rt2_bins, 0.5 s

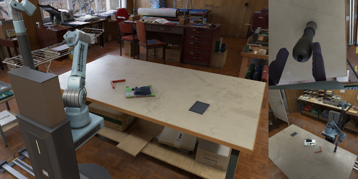R 475 388 987, 0 -25 -97, -100 1 0, 48. Base. Camera -697 -914 1543, 75 49 -44, 53 -85 -2

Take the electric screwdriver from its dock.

0 129 128 107 128 127 128 106 128 128 128
